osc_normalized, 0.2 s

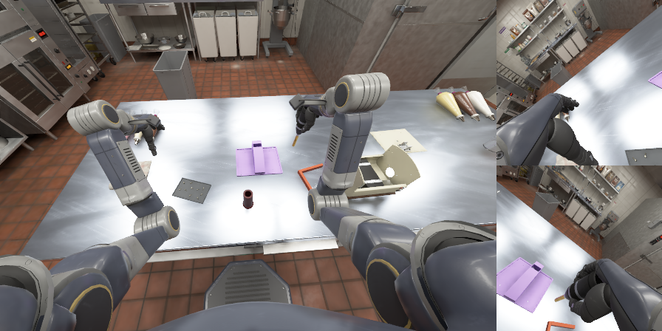R 523 -215 315, 14 0 -99, 99 0 14, 27, tips 16 28 124, 24 71 125, 6 70 125, -10 43 56, -22 42 51. L 566 291 243, 10 0 -100, -100 1 -10, 96, tips 15 12 123, 21 -106 124, 4 -106 125, -13 -107 122, -28 -104 102. Base. Camera 109 -5 672, 59 -4 -81, -7 -100 0

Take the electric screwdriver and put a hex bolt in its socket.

[-0.004, 0.000, 0.002, 0.000, 0.000, 0.000, 0.74, 0.000, 0.000, 0.000, 0.000, 0.000, 0.000, 0.000, 0.000, 0.000, 0.000, 0.000, 0.000, 0.000, 0.000, 0.000, -0.004, 0.000, 0.002, 0.000, 0.000, 0.000, -1.00, 0.000, 0.000, 0.000, 0.000, 0.000, 0.000, 0.000, 0.000, 0.000, 0.000, 0.000, 0.000, 0.000, 0.000, 0.000, 0.000, 0.000, 0.000]
